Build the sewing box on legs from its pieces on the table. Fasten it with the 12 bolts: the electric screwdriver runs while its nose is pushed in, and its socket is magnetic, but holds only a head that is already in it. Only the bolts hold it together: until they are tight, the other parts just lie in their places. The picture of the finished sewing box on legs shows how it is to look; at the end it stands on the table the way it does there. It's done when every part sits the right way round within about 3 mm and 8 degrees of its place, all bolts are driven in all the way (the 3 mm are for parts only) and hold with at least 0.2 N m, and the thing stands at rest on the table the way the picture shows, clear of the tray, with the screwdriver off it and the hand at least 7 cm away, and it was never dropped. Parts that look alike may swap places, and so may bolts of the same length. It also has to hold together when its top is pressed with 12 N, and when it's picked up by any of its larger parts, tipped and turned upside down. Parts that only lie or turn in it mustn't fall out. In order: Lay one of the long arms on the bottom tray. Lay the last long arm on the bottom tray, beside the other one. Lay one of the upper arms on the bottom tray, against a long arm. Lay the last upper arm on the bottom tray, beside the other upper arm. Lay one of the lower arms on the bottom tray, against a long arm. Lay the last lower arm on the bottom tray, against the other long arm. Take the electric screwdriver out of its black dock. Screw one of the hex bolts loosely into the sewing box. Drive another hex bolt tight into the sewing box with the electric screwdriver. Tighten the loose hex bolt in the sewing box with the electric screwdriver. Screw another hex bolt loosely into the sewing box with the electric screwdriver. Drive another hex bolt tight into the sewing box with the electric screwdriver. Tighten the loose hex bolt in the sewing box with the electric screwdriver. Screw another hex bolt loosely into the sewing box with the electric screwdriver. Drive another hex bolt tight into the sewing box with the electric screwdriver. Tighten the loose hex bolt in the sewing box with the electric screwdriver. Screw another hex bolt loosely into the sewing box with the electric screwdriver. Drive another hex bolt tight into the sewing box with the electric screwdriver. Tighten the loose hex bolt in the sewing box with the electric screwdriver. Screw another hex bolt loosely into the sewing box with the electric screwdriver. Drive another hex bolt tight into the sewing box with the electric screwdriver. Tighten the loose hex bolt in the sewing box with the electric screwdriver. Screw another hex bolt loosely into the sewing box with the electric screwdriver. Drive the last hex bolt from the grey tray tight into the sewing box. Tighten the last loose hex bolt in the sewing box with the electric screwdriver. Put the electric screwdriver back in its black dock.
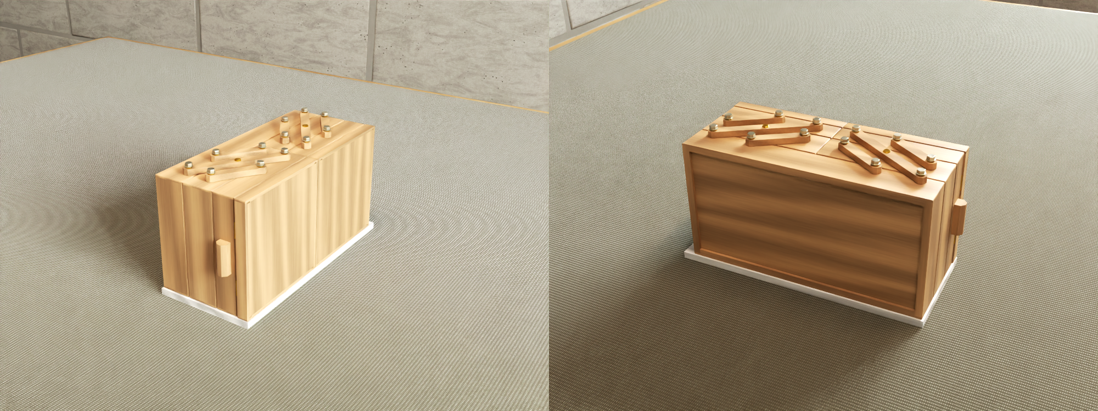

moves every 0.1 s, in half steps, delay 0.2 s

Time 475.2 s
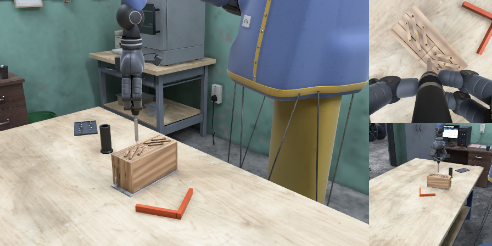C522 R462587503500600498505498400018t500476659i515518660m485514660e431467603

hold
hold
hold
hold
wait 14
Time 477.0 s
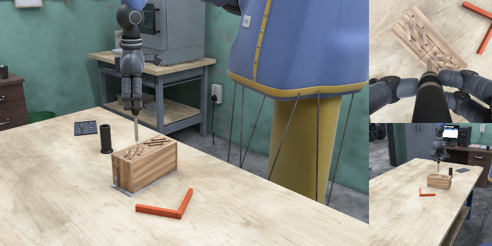C522 R462587503500600498505498400018t500476659i515518660m485514660e431467603

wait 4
R502498498
R502502498
R504504498
R504504498
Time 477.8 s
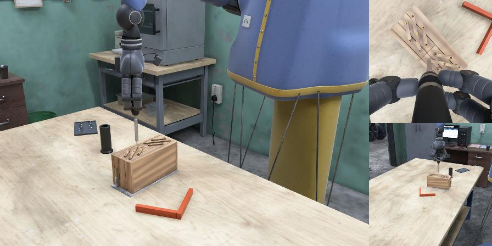C522 R462587503500600498505498400018t500476659i515518660m485514660e431467603

hold
hold
hold
hold
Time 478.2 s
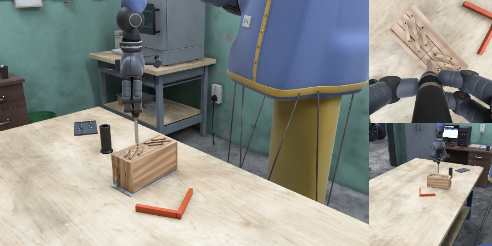C522 R462589503500600498505498400018t500476659i515518660m485514660e431468603

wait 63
R502498500
R502500500
R502504500
R502504500
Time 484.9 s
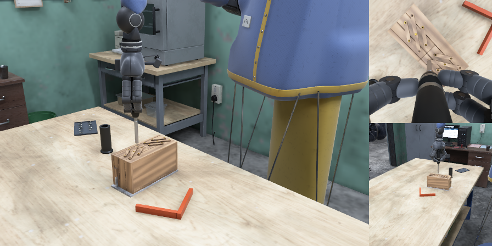C522 R462589503500600498505498400018t500476659i515518660m485514660e431468603

hold
hold
R504498498
hold
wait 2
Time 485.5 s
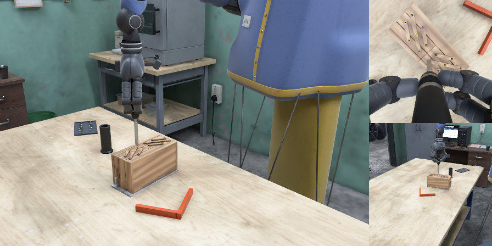C522 R462590503500600498505498400018t500476659i515518660m485514660e431469603

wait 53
R502500500
R502502500
R504504500
hold
R502506498
hold
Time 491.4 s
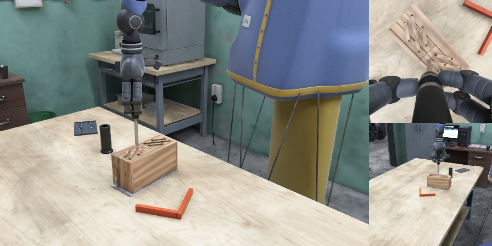C522 R462590503500600497505497400018t500476659i515518660m485514660e431469603

R504504500
R504504500
hold
Rm500491496
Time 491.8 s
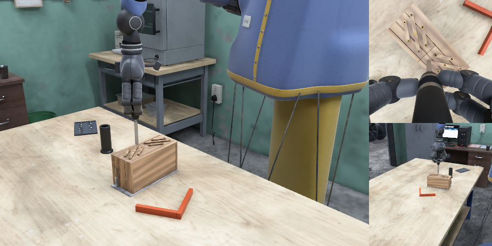C522 R462590503500600497505497400018t500476658i515518660m485514660e431470603

hold
hold
R504504500
hold
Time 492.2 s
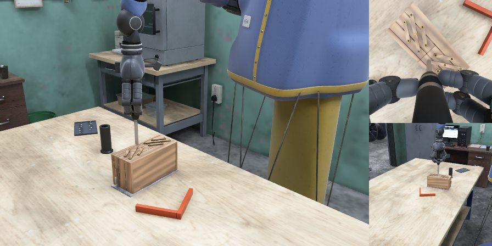C522 R462590503500600497505497400018t500476658i515518660m485514660e431470603

hold
R502504500
hold
hold
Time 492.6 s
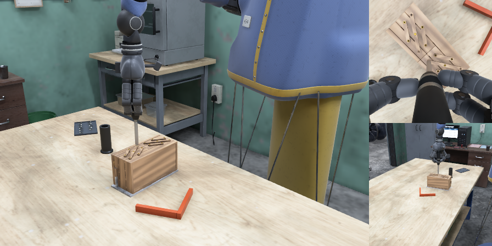C522 R462591503500600497505497400018t500476658i515518660m485514660e431470603

hold
hold
hold
hold
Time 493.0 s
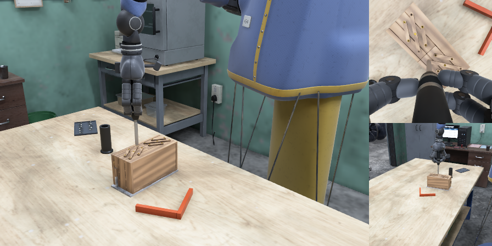C522 R462591503500600497505497400018t500476658i515518660m485514660e431470603

hold
hold
hold
hold
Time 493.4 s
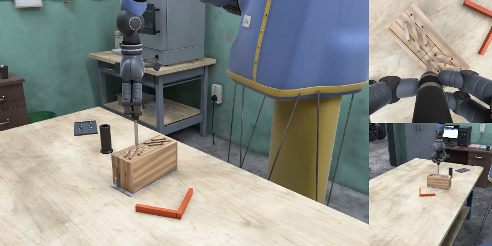C522 R462591503500600497505497400018t500476658i515518660m485514660e431470603

hold
hold
hold
hold
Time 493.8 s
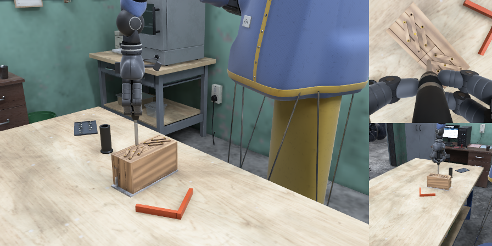C522 R462591503500600497505497400018t500476658i515518660m485514660e431470603

hold
hold
hold
hold
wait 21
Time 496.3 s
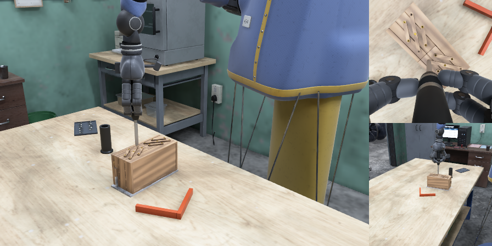C522 R462591503500600497505497400018t500476658i515518660m485514660e431470603

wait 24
R504500500
R500498500502500496500
R492498500502500488500
R482500500500500480500
R472502500500500472500e482534532
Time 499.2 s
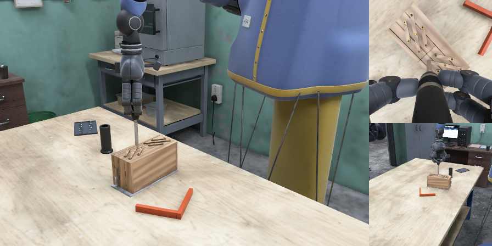C522 R461590503502600498505498400018t500476659i515518660m485514660e430471604

R466504500500500466500
R466506499501500466500
R470508500500500470500
R478504500500502476500
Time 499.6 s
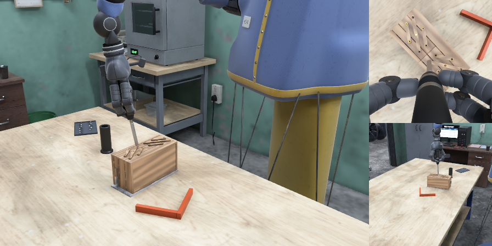C522 R455591503524597498504497400018t500476659i515518660m485514660e426478610

R488500498500502484500
R492490492500500494500
R494480488500500502500m500491495
R496476482500500508500e510476480
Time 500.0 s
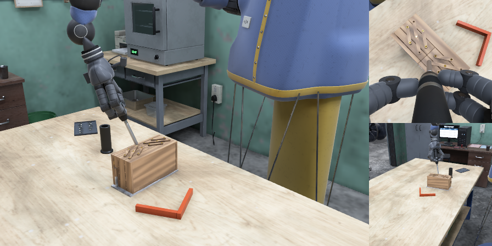C522 R450591503539592498503497400018t500476659i515518660m485514660e425483611

R496478482500500510500
R500484488
hold
R500496500500500502500
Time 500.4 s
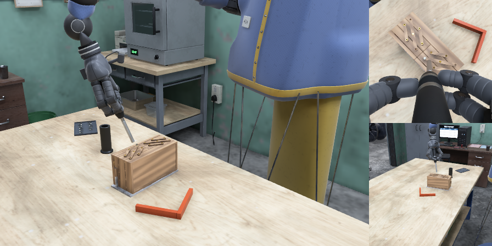C522 R449588499534594498503497400018t500476659i515518660m485514660e427478608

hold
hold
hold
R504498498
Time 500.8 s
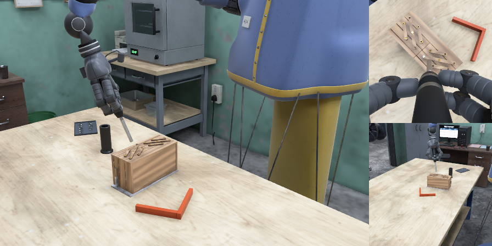C522 R449588500533594498503497400018t500476659i515518660m485514660e427478608

hold
hold
hold
hold
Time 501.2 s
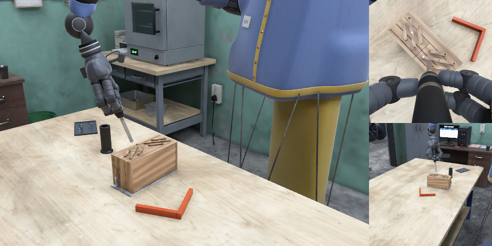C522 R449588499533594498503497400018t500476659i515518660m485514660e427478608

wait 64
Ri500487493
hold
hold
Rm500490494
hold
hold
hold
hold
hold
hold
hold
hold
hold
hold
hold
hold
hold
hold
hold
hold
hold
R500494504
R490488522500498502500
R477482546498498504500
R467476568498496506500e491478564
R461472581500496506500
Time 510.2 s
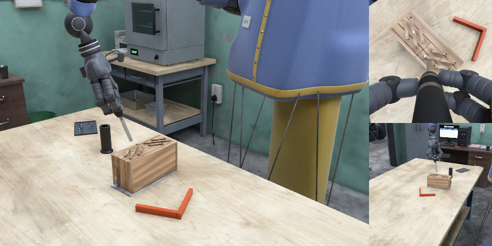C522 R447587503533595498504497400018t500476659i515518660m485514660e426477614

R461472583500496508500
R461478583500496508500e499474576
R459482583500494508500
R457484585500494508500
